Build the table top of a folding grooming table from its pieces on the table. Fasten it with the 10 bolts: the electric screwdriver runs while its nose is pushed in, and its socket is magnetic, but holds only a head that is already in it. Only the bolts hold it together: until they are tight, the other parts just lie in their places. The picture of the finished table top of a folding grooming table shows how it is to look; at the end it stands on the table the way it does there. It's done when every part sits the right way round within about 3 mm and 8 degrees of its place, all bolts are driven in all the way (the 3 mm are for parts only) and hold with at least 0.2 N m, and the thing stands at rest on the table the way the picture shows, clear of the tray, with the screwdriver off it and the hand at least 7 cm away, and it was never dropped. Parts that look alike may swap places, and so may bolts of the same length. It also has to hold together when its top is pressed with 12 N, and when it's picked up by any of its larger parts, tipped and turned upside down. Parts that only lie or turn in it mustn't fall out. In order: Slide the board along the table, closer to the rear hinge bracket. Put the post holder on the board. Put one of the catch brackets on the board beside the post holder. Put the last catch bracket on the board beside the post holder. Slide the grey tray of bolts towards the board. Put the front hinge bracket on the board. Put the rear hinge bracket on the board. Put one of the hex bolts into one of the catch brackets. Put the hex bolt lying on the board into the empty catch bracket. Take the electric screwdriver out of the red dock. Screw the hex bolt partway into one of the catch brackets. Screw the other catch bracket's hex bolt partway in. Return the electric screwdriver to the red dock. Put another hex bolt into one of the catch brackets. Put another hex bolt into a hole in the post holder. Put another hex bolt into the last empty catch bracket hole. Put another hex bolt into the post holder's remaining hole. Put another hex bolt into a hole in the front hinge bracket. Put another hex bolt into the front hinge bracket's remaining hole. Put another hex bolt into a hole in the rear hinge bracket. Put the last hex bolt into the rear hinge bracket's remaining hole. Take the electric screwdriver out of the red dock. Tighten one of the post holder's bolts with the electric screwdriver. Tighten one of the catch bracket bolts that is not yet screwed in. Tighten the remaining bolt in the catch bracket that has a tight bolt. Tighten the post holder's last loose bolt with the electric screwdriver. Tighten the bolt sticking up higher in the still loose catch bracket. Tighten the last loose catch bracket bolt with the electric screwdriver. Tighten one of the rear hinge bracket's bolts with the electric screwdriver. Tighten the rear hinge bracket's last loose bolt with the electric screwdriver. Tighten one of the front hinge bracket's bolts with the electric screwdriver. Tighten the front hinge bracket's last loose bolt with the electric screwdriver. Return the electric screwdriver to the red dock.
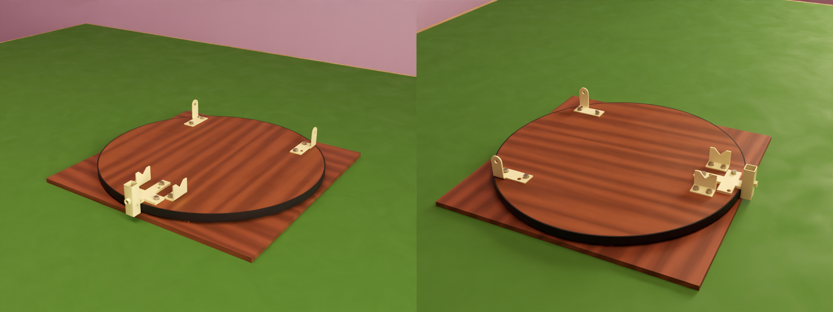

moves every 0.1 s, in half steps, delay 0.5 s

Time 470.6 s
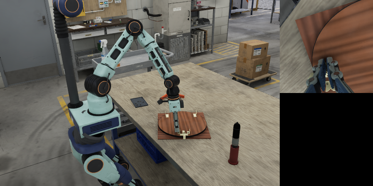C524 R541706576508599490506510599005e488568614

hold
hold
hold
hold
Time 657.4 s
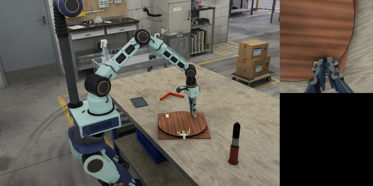C524 R573706624508600503467500594006e496583622

hold
hold
hold
hold
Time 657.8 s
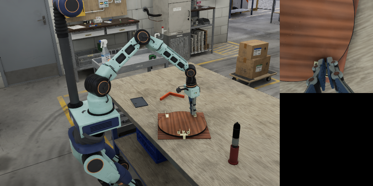C524 R573706624508600503467500594006e496583622

hold
hold
hold
hold
hold
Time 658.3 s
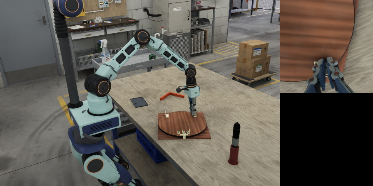C524 R573706624508600503467500594006e496583622

hold
hold
hold
hold
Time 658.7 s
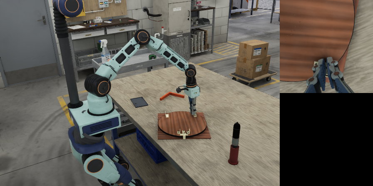C524 R573706624508600503467500594006e496583622

hold
hold
hold
hold
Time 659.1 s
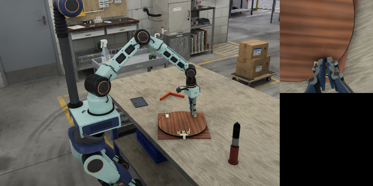C524 R573706624508600503467500594006e496583622

hold
hold
R500502500
R500504500
R500506500
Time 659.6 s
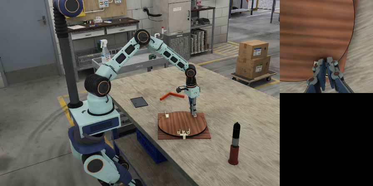C524 R573706624508600503467500594006e496583622

hold
hold
R500500500500500500514
R500500500500500500507
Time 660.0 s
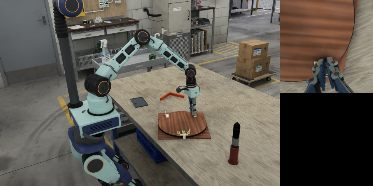C524 R573706624508600503467500594006e496583622

hold
hold
hold
hold
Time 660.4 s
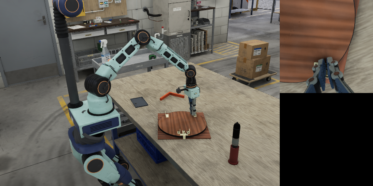C524 R573707624508600503467500594006e496584622

hold
R500496500
R500490498
R500478500
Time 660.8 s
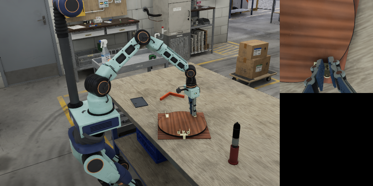C524 R573707624508600503467500594013e496584622

R492472503498488500504
R477478515496458500500
R464488524494434500500
R458494529494424500497
